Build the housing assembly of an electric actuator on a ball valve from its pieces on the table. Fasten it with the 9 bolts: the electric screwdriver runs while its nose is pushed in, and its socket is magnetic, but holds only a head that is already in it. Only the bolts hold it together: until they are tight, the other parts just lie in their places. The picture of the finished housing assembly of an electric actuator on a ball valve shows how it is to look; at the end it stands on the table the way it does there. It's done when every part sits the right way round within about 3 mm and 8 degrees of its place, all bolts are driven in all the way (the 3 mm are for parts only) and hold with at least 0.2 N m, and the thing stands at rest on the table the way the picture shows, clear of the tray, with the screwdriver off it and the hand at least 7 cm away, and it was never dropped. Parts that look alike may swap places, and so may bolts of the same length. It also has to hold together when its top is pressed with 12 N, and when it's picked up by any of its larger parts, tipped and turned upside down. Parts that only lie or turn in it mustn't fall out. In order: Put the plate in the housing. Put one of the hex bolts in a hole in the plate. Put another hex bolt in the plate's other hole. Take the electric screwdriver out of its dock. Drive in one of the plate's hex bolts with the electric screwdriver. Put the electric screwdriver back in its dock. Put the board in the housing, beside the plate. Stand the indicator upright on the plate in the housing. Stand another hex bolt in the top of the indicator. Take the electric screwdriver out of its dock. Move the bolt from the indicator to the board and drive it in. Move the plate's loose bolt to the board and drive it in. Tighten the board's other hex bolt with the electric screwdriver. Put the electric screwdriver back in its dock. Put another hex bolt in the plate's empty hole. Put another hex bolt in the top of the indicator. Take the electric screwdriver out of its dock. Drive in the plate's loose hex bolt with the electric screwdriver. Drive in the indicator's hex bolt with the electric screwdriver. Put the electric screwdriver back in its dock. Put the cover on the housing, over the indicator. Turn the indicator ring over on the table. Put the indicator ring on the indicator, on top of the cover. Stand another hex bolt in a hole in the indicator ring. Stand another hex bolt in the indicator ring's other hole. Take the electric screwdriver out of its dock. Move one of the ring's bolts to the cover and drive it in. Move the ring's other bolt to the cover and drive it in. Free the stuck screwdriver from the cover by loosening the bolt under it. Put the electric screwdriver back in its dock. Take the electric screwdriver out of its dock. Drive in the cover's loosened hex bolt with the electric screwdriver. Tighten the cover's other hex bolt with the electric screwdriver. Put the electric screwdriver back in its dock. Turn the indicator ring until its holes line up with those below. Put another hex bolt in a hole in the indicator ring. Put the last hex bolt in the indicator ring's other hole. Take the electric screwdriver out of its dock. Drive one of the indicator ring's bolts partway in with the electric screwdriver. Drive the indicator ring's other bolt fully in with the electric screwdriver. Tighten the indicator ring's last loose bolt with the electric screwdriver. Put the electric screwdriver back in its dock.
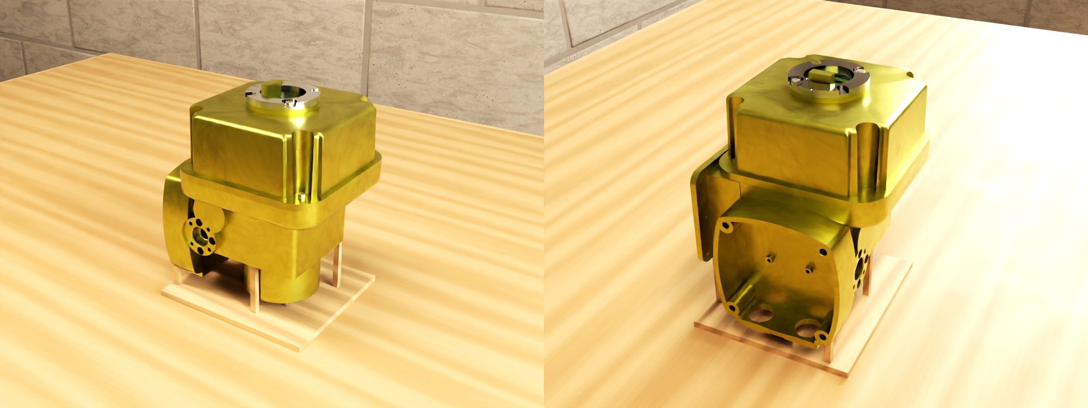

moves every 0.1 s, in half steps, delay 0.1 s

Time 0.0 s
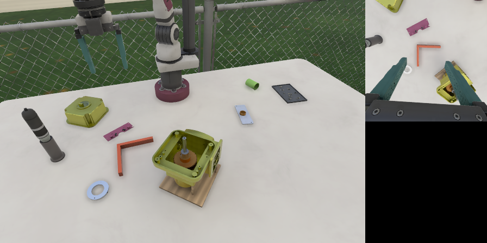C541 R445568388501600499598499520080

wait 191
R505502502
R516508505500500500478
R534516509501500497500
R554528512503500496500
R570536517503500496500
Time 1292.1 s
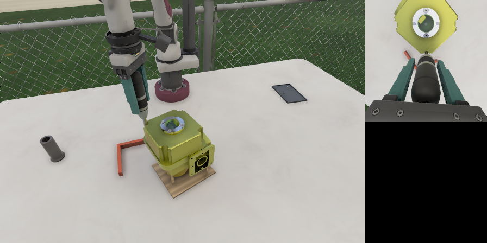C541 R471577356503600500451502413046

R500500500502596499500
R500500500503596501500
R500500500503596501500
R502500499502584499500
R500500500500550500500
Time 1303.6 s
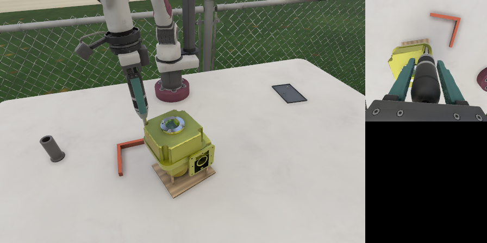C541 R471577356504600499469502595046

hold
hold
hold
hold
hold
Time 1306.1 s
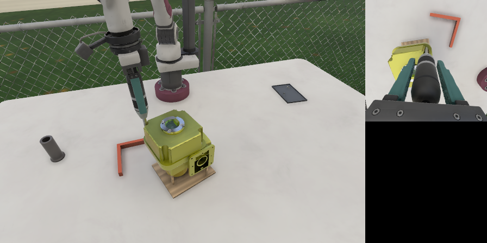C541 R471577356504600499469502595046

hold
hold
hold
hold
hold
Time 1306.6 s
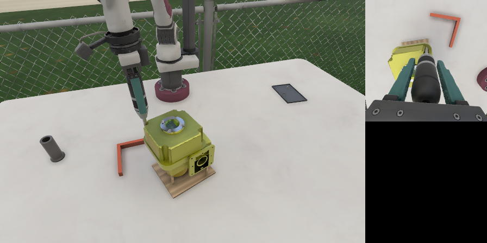C541 R471577356504600499469502595046

hold
hold
hold
hold
hold
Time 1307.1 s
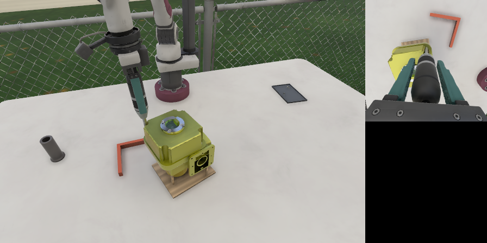C541 R471577356504600499469502595046

hold
hold
hold
hold
hold
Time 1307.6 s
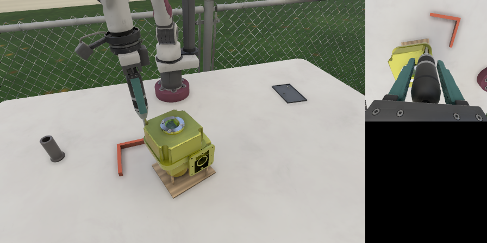C541 R471577356504600499469502595046

hold
hold
hold
hold
hold
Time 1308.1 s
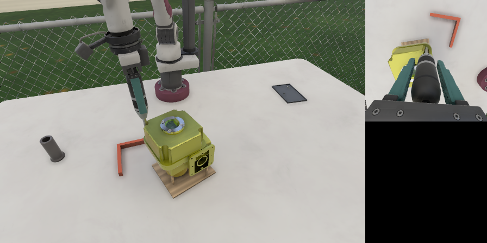C541 R471577356504600499469502595046

hold
hold
hold
hold
hold
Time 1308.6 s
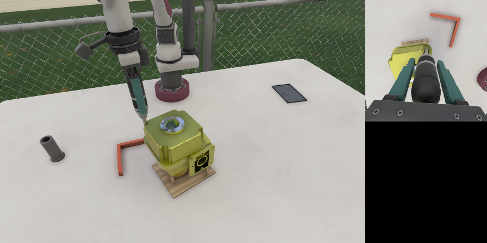C541 R471577356504600499469502595046

hold
hold
R500500500500506500500
R499500498500538500500
R499500498501574502500
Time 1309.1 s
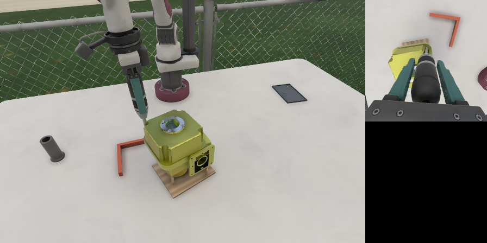C541 R471577355504600499480502598046

R500500500503592501500
R500500500502596499500
R499500498502596499500
R499500498502596499500
R500500500503596501500
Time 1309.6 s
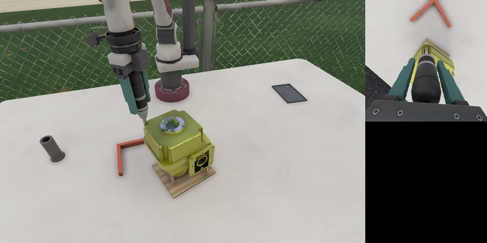C541 R471577355504600498561499580046

R499498503503596501500
R498498501502596499500
R500500500502596499500
R500500500502596499500
R500500500502590499500
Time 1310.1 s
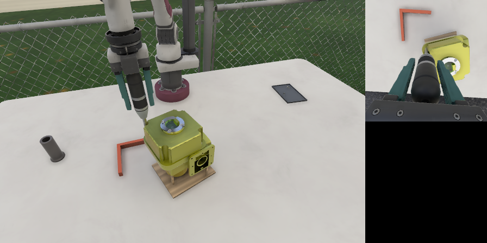C541 R471577355502600499600498505046

R500500500502558499500
hold
hold
R500500500500500500500
hold
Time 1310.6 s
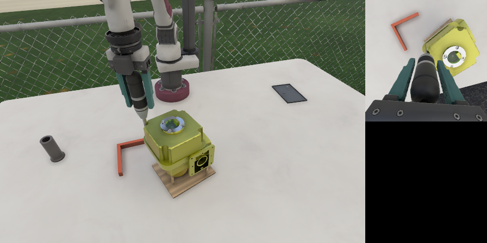C541 R471577355502600499598498479046

hold
hold
hold
hold
hold
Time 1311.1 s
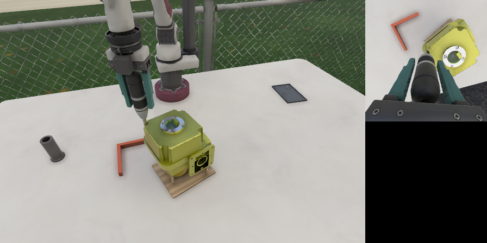C541 R471577355502600499598498479046

hold
hold
hold
hold
hold
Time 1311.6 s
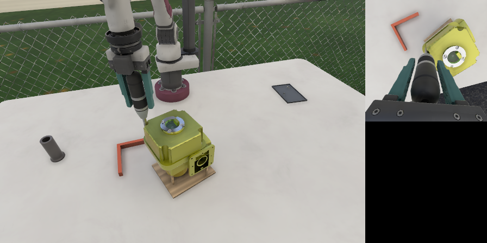C541 R471577355502600499598498479046

R501500502
R499500503
hold
hold
hold
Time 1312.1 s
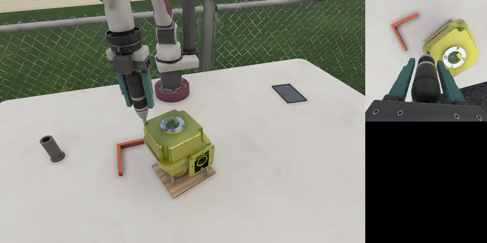C541 R471577355502600499598498479046

hold
R500500500500500500460
R500500500500500500460
R500500500500500500460
R500500500500500500490
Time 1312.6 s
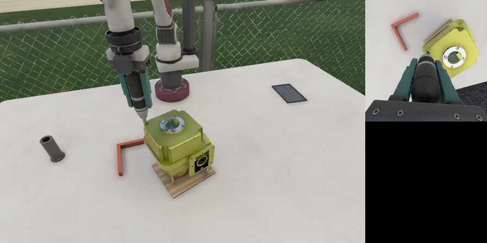C541 R471577355503600499598497479035

R498498501499500503490
R498498501499500503490
hold
hold
hold
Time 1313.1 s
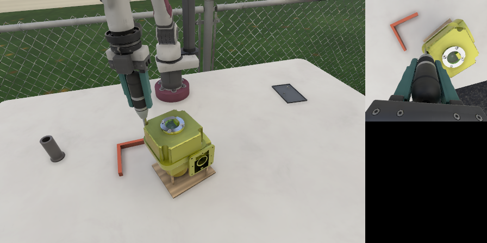C541 R471577355503600499598497479035

hold
hold
hold
hold
hold
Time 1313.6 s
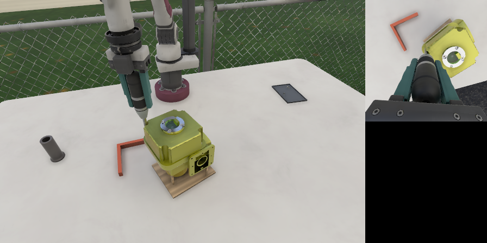C541 R471577355503600499598497479035

hold
hold
hold
hold
hold
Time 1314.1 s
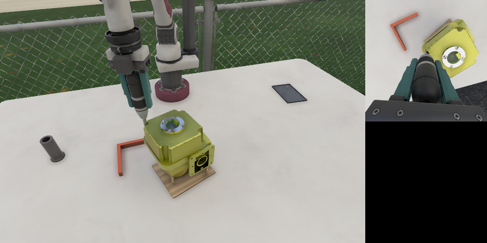C541 R471577355503600499598496479035

hold
hold
hold
hold
hold
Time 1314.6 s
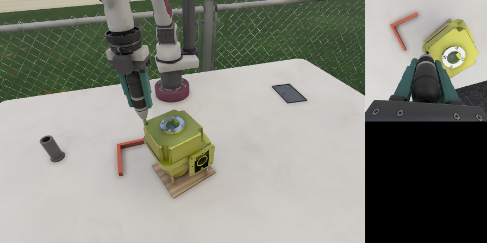C541 R471577355503600499598496479035

hold
R498502501
R498504501
hold
R498506501
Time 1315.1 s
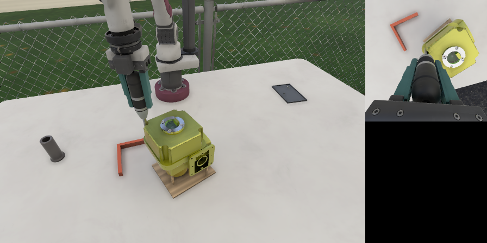C541 R471577355503600499598496479035

R500506500
R500506500
R500508500
hold
hold
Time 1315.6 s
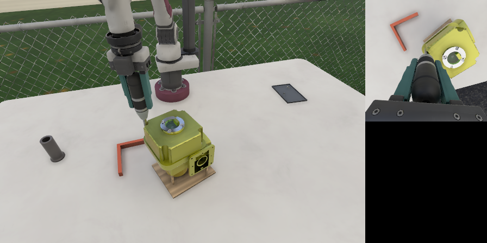C541 R471578355503600499598497479035

hold
hold
hold
hold
hold
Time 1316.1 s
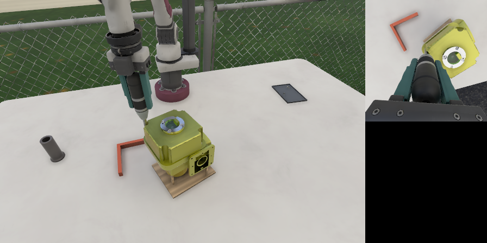C541 R471578355503600499598497479035

hold
hold
hold
R497506499
R498508501
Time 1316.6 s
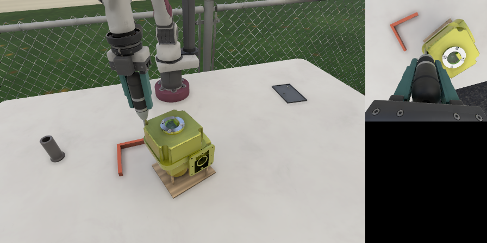C541 R471578355503600499598497479035

R498510501
R500510500
R500510500
hold
hold
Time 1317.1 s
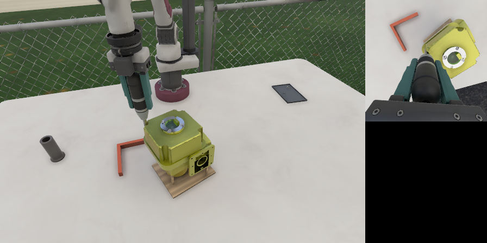C541 R471578355503600499598497479035

hold
hold
hold
R498510501501500502500
hold
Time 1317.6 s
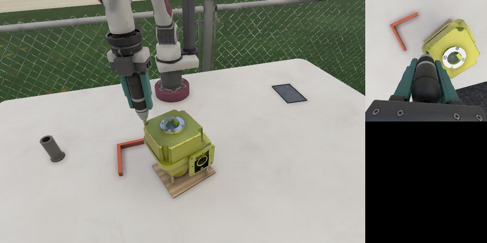C541 R471578355503600499598497479035

hold
hold
hold
R500510500
hold
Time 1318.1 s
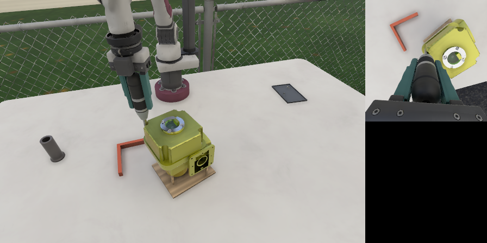C541 R471578355503600499598497479035

hold
hold
hold
hold
hold
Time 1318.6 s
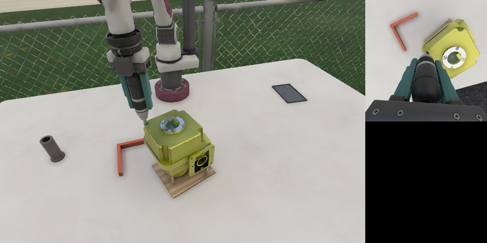C541 R471578355503600499598497479035

hold
hold
hold
hold
hold
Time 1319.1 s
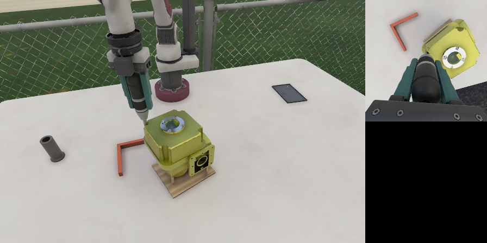C541 R471578355503600499598497479035

hold
hold
hold
hold
hold
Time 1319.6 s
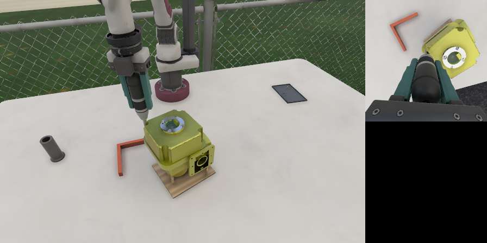C541 R471578355503600499598497479035

hold
hold
hold
hold
hold
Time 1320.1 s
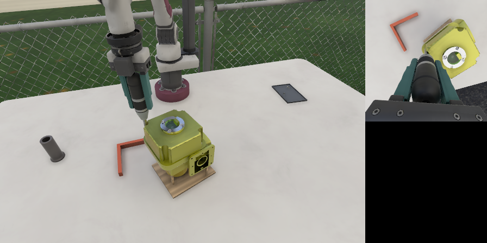C541 R471578355503600499598497479035

hold
hold
hold
hold
hold
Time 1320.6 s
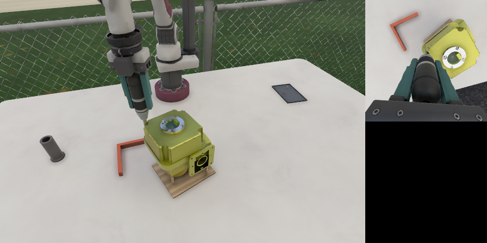C541 R471578355503600499598497479035

hold
hold
hold
hold
hold
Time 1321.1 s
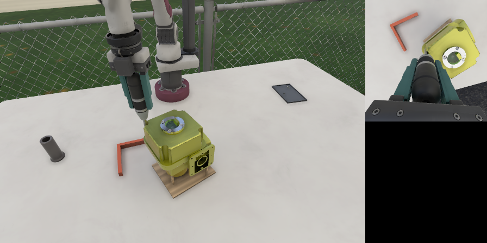C541 R471578355503600499598497479035

hold
hold
hold
hold
hold
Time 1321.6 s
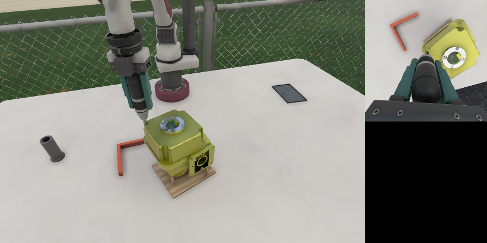C541 R471578355503600499598497479035

hold
hold
hold
hold
R500510500499488503500
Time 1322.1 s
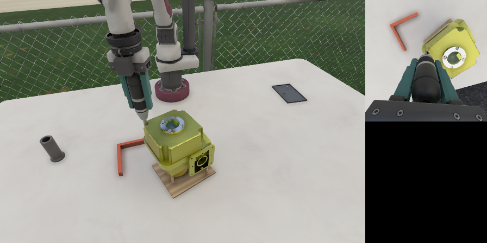C541 R471578355503600499598497479035

R500510500499474503500
R500510500499464503500
R498510501499462503500
R497510499499462503500
R499510498499462503500
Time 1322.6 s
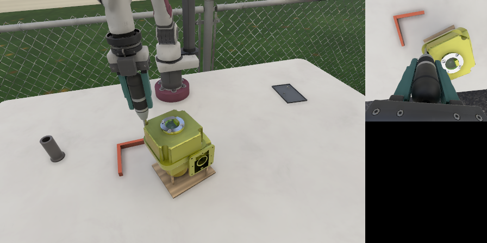C541 R471578355503600499600497508035

R499510498499460503500
R500510500498460501500
R500510500498460501500
R500510500498462501500
R501510497499472503500
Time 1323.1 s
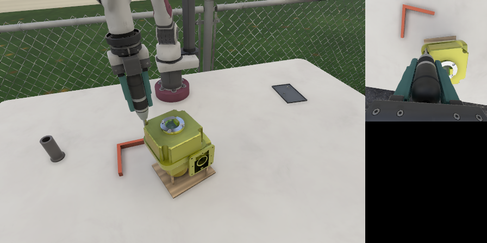C541 R471578355503600499591497542035

hold
hold
R500510500
hold
hold
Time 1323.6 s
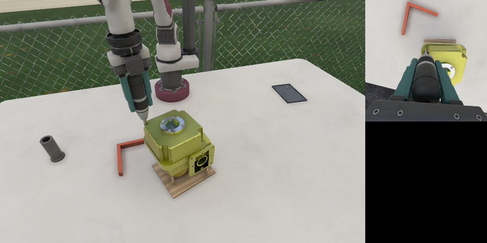C541 R471578355503600499588497547035

hold
hold
R499510498498496501500
R499510498498464501500
R500510500496428502500
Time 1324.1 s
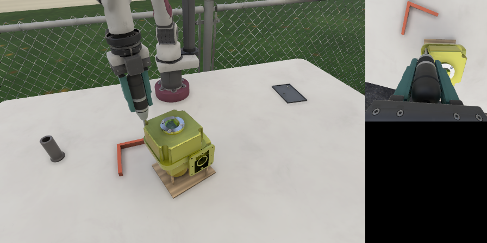C541 R471578355504600499584497555035

R500510500496402502500
R502510499496390502500
R502510499496384502500
R502510499496386500500
R502510499497406499500
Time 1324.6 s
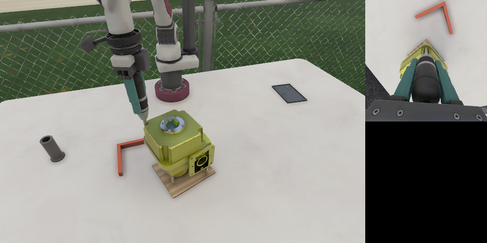C541 R471578356504600499503501600035

R503510501497428499500
R503510501497458499500
hold
hold
hold
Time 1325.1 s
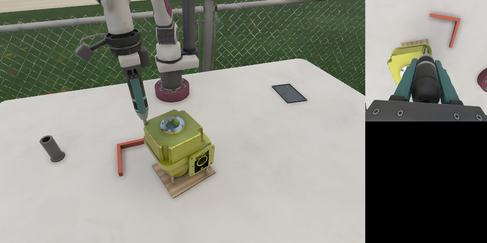C541 R471578356504600499470502595035

hold
hold
hold
R502510499499508498500
R502510499500542500500
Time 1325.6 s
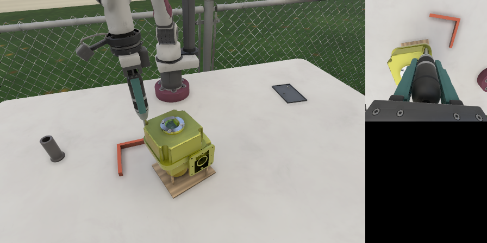C541 R471578356504600499471502596035

R502510499502576499500
R500510500502594499500
R500510500500596500500
R500510500500596500500
R500510500500598500500
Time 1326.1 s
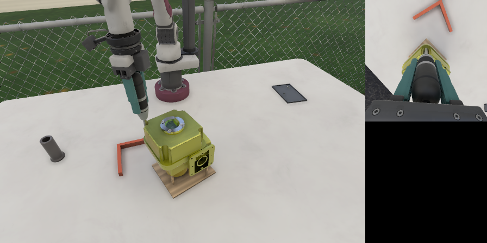C541 R471578356504600499547499588035

R500510500500598500500
R500510500501598502500
R499510498501596502500
R499510498503596501500
R500510500501598502500
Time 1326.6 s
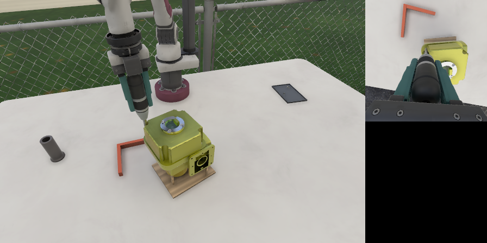C541 R471578355503600499598497521035

R500510500501590502500
R500510500501556502500
hold
hold
hold
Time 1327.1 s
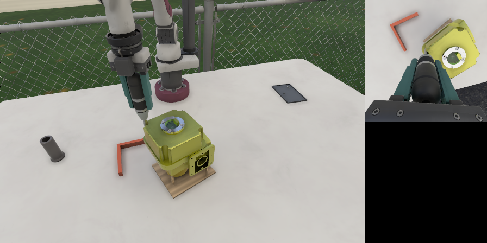C541 R471578355503600499598497479035

hold
hold
hold
hold
hold
